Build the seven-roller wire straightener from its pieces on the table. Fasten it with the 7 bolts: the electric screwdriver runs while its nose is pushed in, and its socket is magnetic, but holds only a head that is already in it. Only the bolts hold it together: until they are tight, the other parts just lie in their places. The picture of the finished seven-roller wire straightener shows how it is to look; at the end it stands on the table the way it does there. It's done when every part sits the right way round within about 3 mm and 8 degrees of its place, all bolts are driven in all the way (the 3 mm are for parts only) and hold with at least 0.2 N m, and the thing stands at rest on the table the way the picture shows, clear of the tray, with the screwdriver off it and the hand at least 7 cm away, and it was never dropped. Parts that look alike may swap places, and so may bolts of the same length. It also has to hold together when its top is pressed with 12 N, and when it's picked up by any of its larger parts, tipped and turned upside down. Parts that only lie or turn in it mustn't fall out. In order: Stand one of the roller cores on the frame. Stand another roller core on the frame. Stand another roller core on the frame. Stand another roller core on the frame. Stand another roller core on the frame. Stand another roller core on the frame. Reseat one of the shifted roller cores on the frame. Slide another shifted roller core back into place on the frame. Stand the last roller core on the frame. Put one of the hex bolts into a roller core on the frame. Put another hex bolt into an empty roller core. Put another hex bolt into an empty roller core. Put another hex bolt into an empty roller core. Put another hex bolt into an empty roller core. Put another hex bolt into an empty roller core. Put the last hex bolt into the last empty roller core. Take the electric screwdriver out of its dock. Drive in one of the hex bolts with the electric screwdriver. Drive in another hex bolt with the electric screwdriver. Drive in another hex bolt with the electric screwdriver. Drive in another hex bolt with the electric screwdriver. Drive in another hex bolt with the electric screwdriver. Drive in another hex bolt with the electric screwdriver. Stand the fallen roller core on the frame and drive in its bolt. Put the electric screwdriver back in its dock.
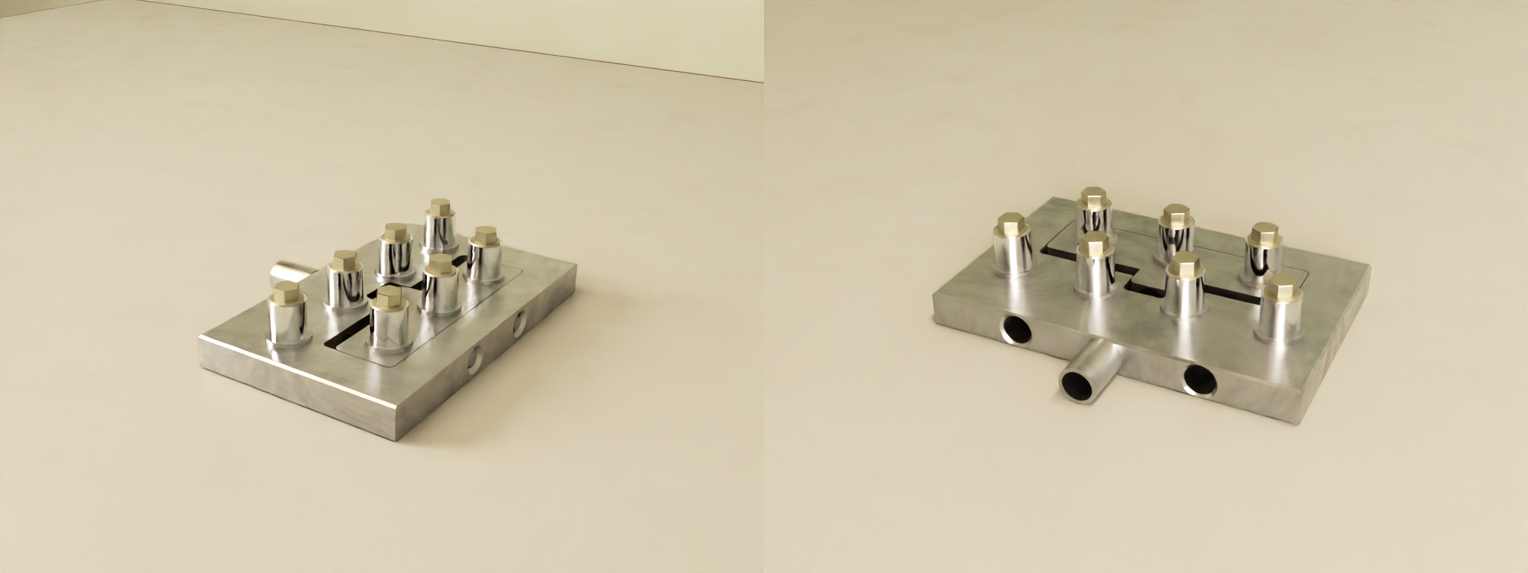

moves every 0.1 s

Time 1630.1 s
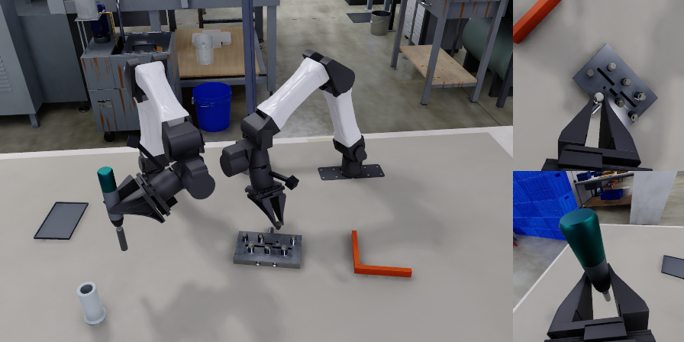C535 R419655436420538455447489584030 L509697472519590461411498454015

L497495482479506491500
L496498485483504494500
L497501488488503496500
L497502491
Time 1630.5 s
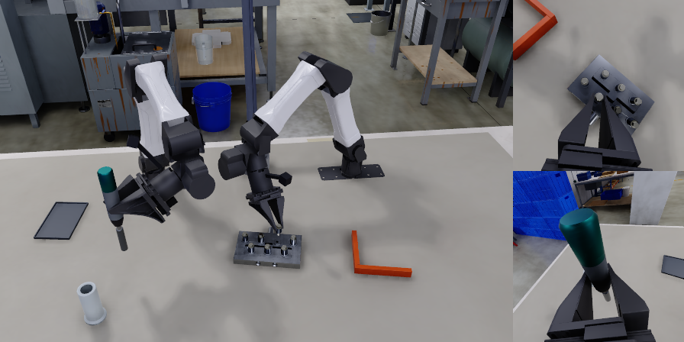C535 R419655436420538455447489584030 L509697469523582448409499458015

hold
hold
hold
hold
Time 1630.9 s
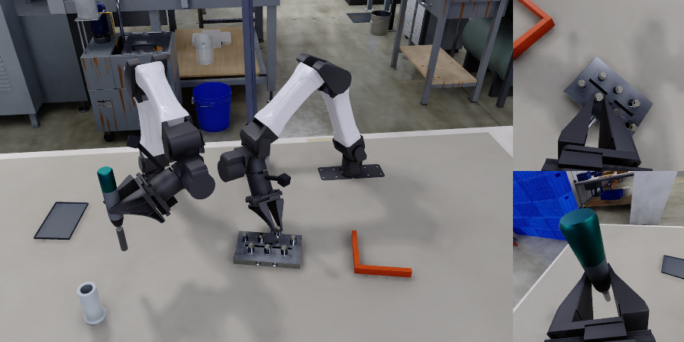C535 R419655436420538455447489584030 L508698468523580444409497459015

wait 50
L500500498
L500501497
L500503496
L500505495
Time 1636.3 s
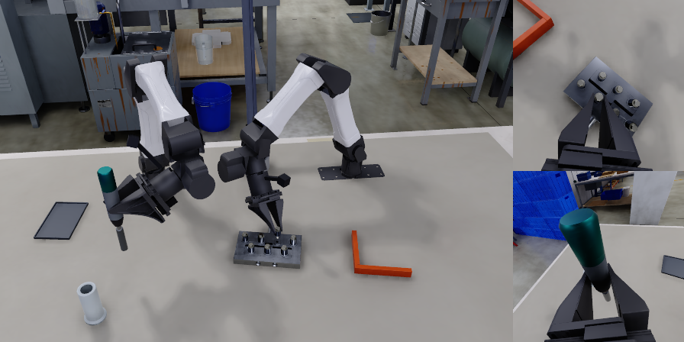C535 R419655436420538455447489584030 L508698467523580444409497459015

L500506495
L500506496
L499504497
hold
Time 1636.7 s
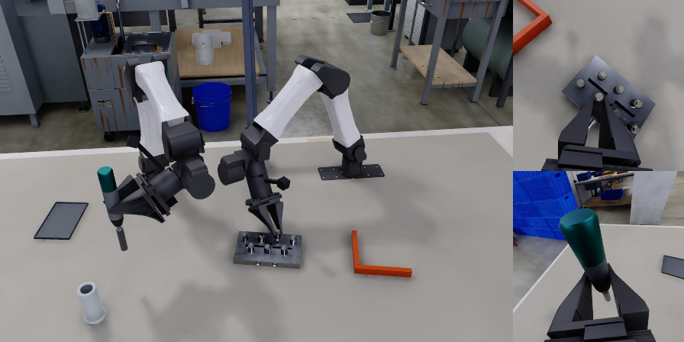C535 R419655436420538455447489584030 L508700467523579444409498459015

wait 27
L500500497
L500500496
hold
L500501496
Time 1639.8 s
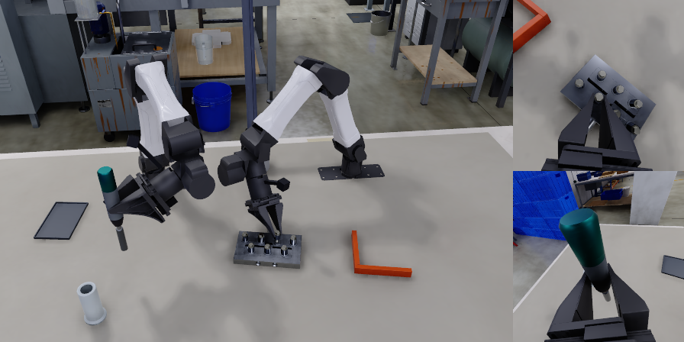C535 R419655436420538455447489584030 L508701467523579444409497459015

L500502497
L499504498
L499504499
L499503499
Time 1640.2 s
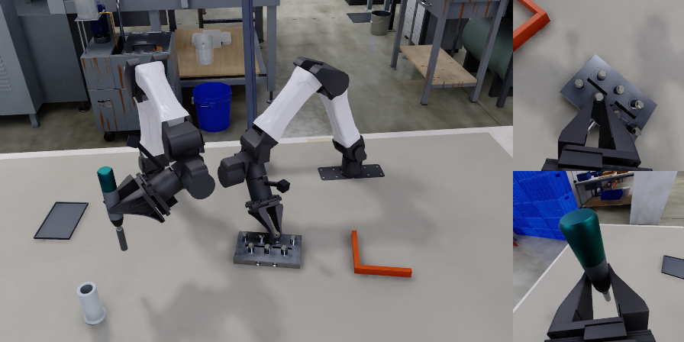C535 R419655436420538455447489584030 L508702467523579444409498459015

L499502498
hold
hold
hold
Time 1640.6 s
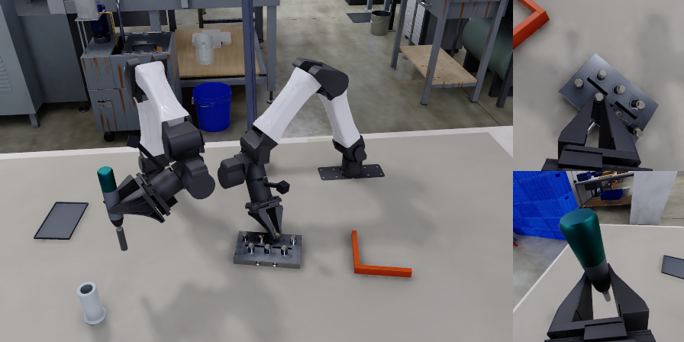C535 R419655436420538455447489584030 L508702467523579444409498459015

L500499498
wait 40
L500500498
L500501499
L500502499
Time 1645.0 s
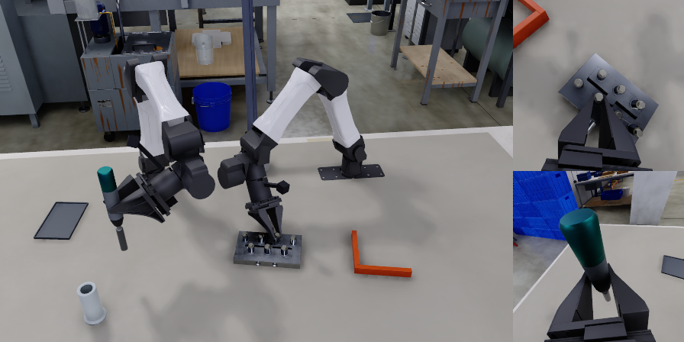C535 R419655436420538455447489584030 L508703467523579444409497459015

hold
L501502499
L501502499
hold
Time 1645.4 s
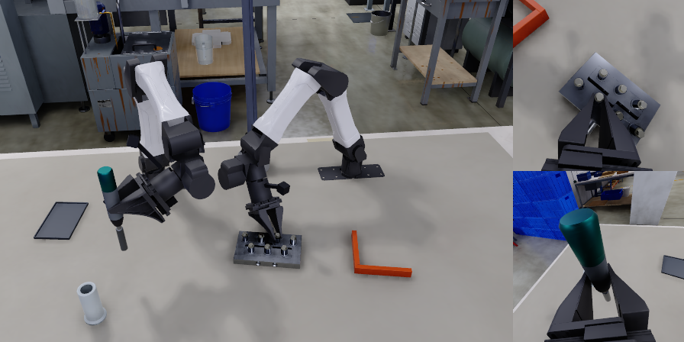C535 R419655436420538455447489584030 L508703467523579444409498460015

L500501498
L500500498498500500500
hold
L500500498
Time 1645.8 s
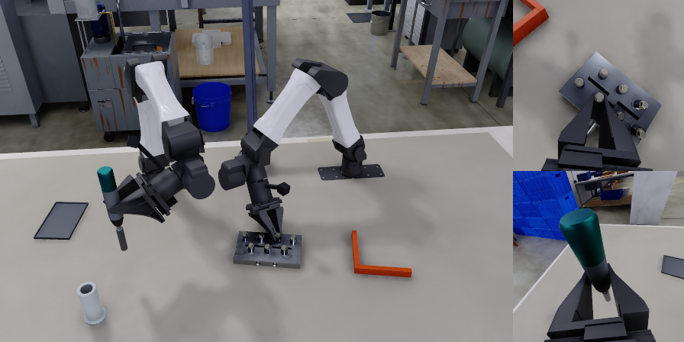C535 R419655436420538455447489584030 L508704467523579444409497460015

hold
hold
hold
hold
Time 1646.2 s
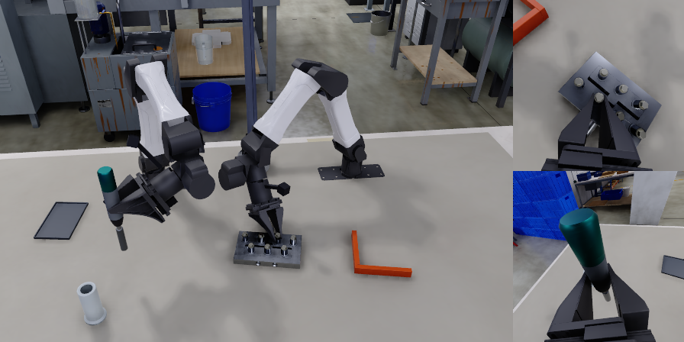C535 R419655436420538455447489584030 L508704467523579443409497460015

hold
hold
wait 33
L500499498499500499516
hold
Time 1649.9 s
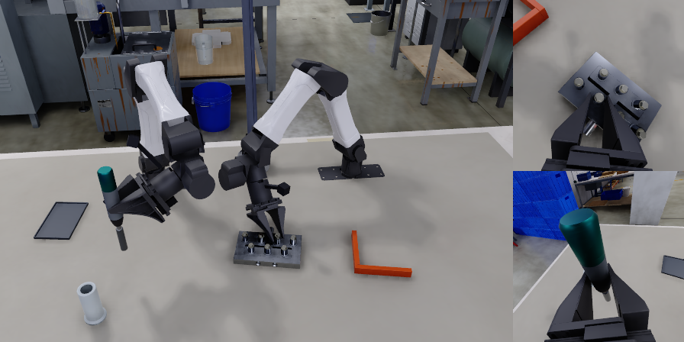C535 R419655436420538455447489584030 L508704467523579443409497460026

hold
hold
L500499499
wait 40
L501497499
L501494499
L501490499
L501485499
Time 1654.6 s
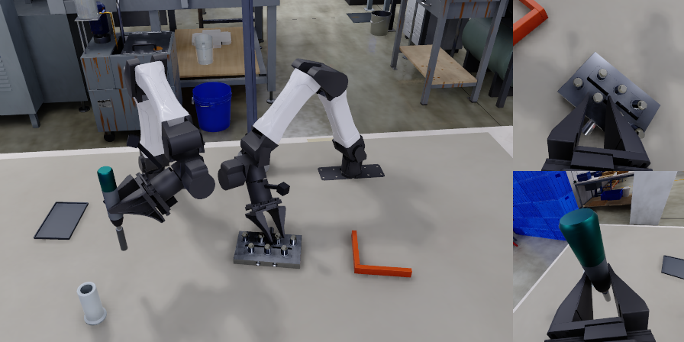C535 R419655436420538455447489584030 L508703467522579443409497460031

L501482499
L502480500499500499500
L502482500
L503484500
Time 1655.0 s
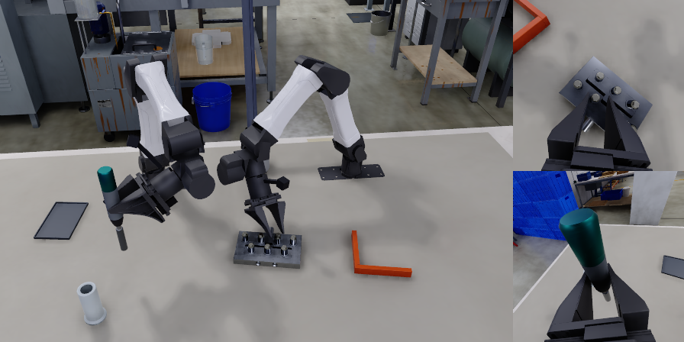C535 R419655436420538455447489584030 L507699466522579443409496460031

L503487500
L503489501
L503487501
L503484501
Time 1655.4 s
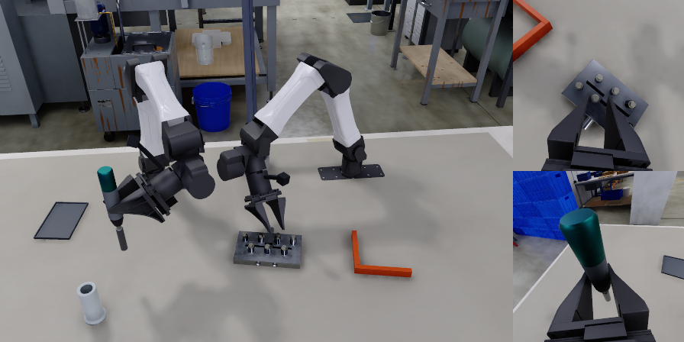C535 R419655436420538455447489584030 L507696466522579443409496460031

L505480498500499499500
L508479496500498499500
L519482490500494498500
L531486484500491498500
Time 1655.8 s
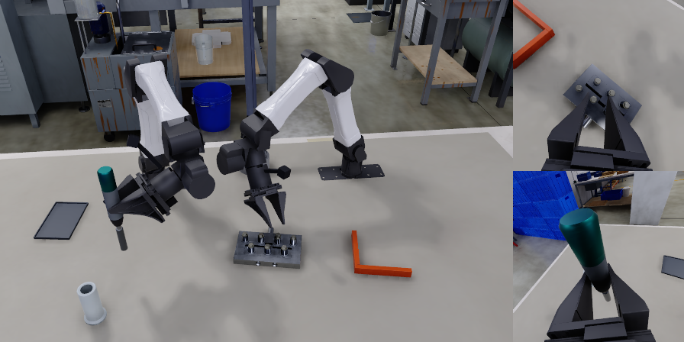C535 R419655436420538455447489584030 L509690465522579443409495458031

L545490477500486497500
L555493472500483498500
L561494470500481498500
L564495472500481499504
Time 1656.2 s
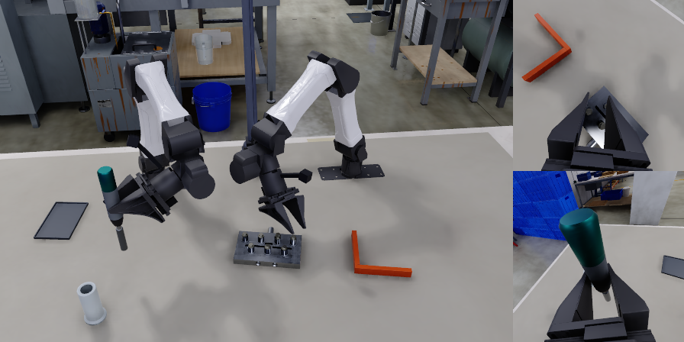C535 R419655436420538455447489584030 L520689458531579447416497447031

L567495475500480499500
L568496479500480499500
L569496483500481499500
L569496487500481499500
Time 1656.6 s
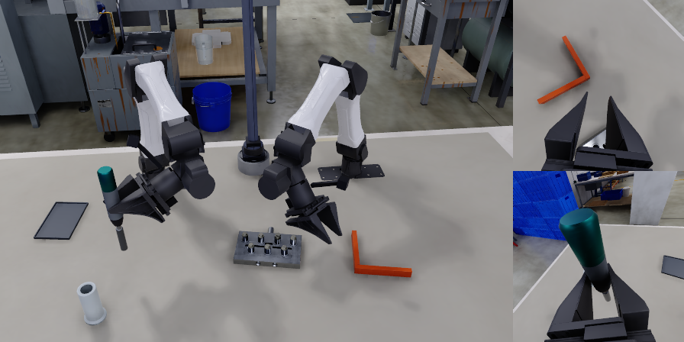C535 R419655436420538455447489584030 L544688449543579456431497428035

L570496491500481499500
L570497494500481499500
L570497498500481499500
L570497502501481499505
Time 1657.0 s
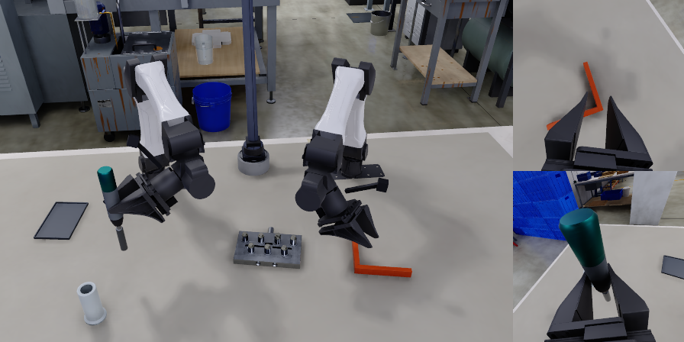C535 R419655436420538455447489584030 L565688446551579465447497415035

L569497506501481499500
L569497509501481499500
L565497511501482499500
L560497512500483499500
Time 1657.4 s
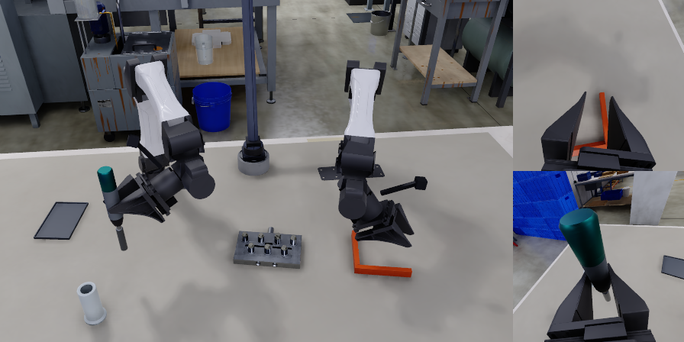C535 R419655436420538455447489584030 L587687447558578477466498406040

L547497511500486500500
L534498509500490500500
L520498506
hold
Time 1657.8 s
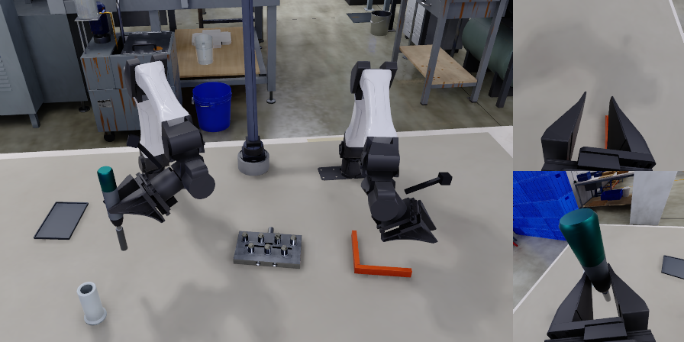C535 R419655436420538455447489584030 L599687450560578484478497403040

hold
hold
hold
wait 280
R503488499497500504500
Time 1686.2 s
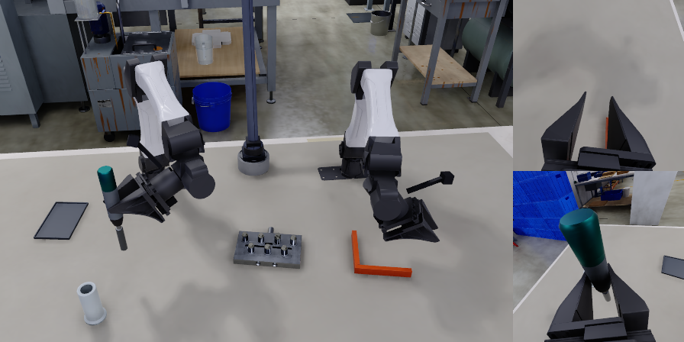C535 R419655436420538454447489584030 L600687450560578485479497402040

R508489498497498504500
R520490496497495504500
R534493495497491504500
R549494494496488504500
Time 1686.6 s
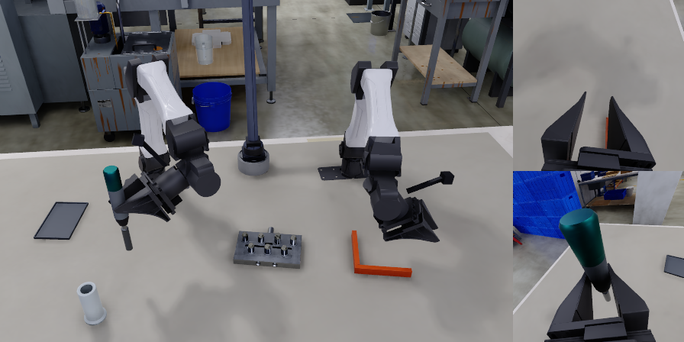C535 R424655436422538451443489582030 L600687450560578485479497402040

R560495495496485504500
R566495498496484503500
R568494501495484503500
R569494505495484503500
